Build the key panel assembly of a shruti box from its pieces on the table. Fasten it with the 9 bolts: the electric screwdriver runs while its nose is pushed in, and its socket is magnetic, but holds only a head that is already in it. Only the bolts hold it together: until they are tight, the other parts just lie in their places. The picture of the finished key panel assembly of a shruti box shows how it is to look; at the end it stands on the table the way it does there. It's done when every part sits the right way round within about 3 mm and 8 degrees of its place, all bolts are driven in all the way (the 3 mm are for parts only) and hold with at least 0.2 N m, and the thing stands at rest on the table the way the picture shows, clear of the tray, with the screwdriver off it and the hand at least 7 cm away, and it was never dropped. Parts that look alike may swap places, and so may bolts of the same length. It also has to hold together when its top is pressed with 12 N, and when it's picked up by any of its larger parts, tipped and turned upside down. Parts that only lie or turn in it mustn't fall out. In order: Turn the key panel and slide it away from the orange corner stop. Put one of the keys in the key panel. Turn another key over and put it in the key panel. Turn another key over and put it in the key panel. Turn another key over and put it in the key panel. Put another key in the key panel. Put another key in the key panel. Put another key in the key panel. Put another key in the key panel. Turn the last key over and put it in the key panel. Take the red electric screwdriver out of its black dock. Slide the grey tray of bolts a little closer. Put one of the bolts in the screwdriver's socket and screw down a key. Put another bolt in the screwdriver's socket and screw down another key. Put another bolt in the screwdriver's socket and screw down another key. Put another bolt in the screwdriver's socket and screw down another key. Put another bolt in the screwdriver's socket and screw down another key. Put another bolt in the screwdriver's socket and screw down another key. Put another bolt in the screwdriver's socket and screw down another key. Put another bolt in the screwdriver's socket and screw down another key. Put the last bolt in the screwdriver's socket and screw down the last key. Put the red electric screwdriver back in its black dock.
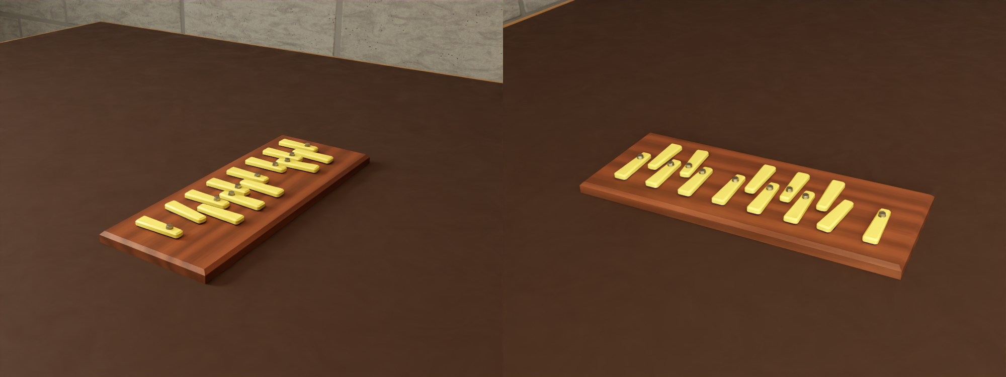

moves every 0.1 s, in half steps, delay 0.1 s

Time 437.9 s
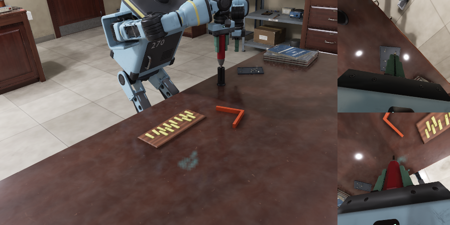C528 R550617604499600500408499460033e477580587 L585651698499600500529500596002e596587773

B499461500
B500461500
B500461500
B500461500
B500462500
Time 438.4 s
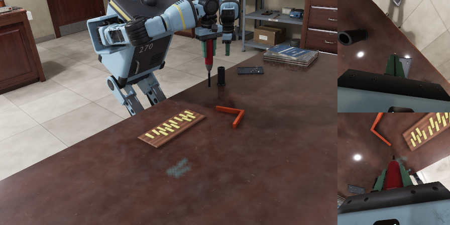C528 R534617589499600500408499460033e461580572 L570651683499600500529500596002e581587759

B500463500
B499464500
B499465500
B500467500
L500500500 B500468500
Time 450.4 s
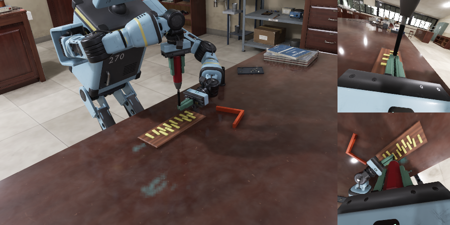C528 R499620554499600499408499460033e426582539 L498660554428507431431500572003e538637667

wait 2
R499498502
R499500502
R500502500
R500504500
R498504501
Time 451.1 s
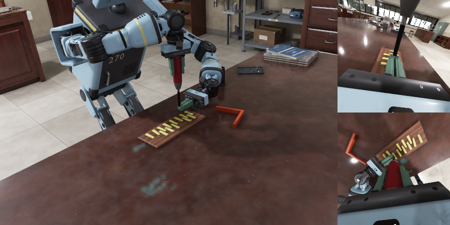C528 R499621554499600499408499460033e426582539 L498661554428507431431500572003e538637667

hold
hold
R500500500
hold
hold
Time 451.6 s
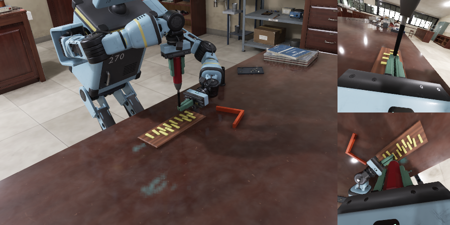C528 R499621554499600499408499460033e426582538 L498661554428508431431500572003e538637667

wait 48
L500498500500500500515
L500500500500500500513
hold
hold
hold
hold
hold
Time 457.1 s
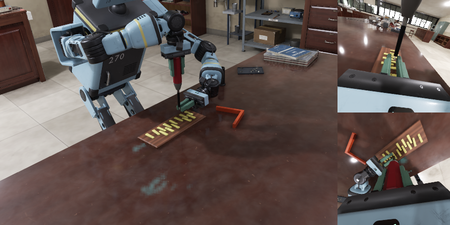C528 R499622554499600500408499460033e426582538 L498661554428508431431500572016e538637667

hold
L501502502500500500505
R498496501
R495496497 L503502503500500500513
R489498491 L506504507
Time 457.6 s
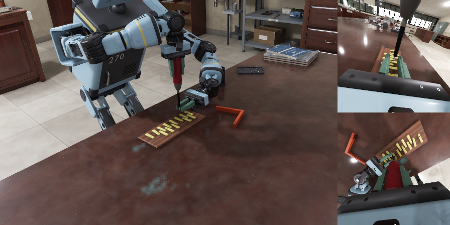C528 R499622554499600500408499460033e426583538 L498661554428508431431500572027e538637667

R480500481 L508506508500500500514
R469502469 L502510501503500497500
R457504458 L492512492508500492508
R451504451 L478512479511498489500
R449504452 L466514468515498486508
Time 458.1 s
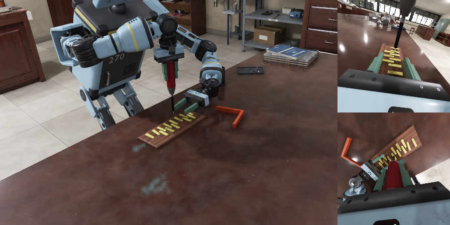C528 R492623548499600500408499460033e418584534 L499663555428512431431500572055e539636667

R447504453 L458514462518498483500
R447506451e444502478 L457514456519498480507
R449506450 L457514456519498480500
R449506452 L457514456519498480508
R453508457 L457514456519498480500
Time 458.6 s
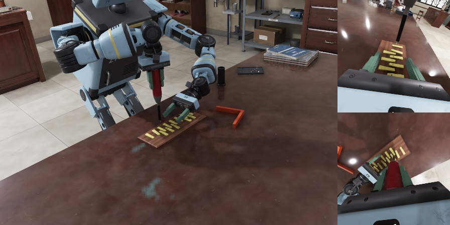C528 R478625534499600500408499460033e403586527 L488667544433534434429499571070e537625653

R458508462 L457512456519498480507
R468512467 L457512458519498480500
R477516477 L460512459517498481504
R489518489 L466512466516498483500
R497518497 L472512475513498488500
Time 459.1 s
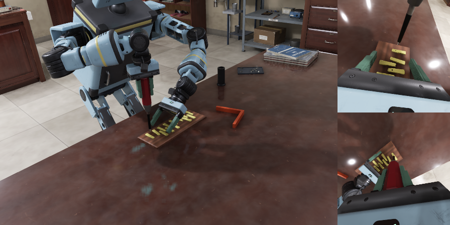C528 R467629524499600500408499460033e393589525 L475671531443558441428500570089e526610633

R501514502 L483514482508500492500
R501510502 L491516490
L497516497501500498500e489500491
Re498496501 L498514501
L500508500
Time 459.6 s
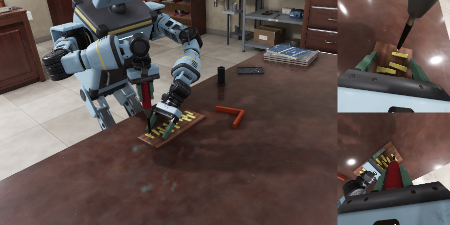C528 R467633524499600500408499460033e392591524 L472676528447564445428500569089e517607626

R500496500 L500506500
hold
hold
hold
hold
hold
